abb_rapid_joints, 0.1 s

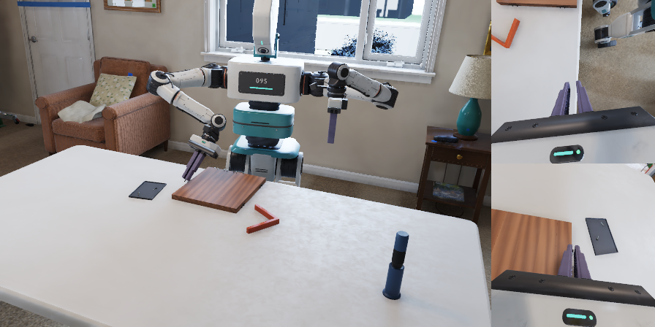R joints 94 35 -122 122 -141 88 112, 490 -226 53, 59 -34 -73, -30 -94 19, 6. L joints 85 65 -60 113 -82 114 -41, 390 320 234, 0 0 -100, -100 0 0, 16. Torso joints 309. Base. Camera 2025 326 767, -91 -19 -37, -21 98 3
T_ROB_R: MoveAbsJ [93.8,34.9,-121.8,121.9,-140.6,88.2,112.2], vmax, fine, tool0;
T_ROB_R: g_MoveTo 6.0;
T_ROB_L: MoveAbsJ [84.5,65.3,-60.0,113.4,-81.8,113.8,-40.7], vmax, fine, tool0;
T_ROB_L: g_MoveTo 16.0;
Set_torso [308.6];
Set_base [0.0,0.0,0.0];

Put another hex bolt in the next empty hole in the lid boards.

T_ROB_R: MoveAbsJ [95.6,34.4,-119.6,126.8,-135.6,84.2,103.5], vmax, fine, tool0;
T_ROB_R: g_MoveTo 0.0;
T_ROB_L: MoveAbsJ [84.6,65.3,-59.9,113.4,-81.8,113.8,-40.7], vmax, fine, tool0;
Set_base [0.0,-0.1,0.0];
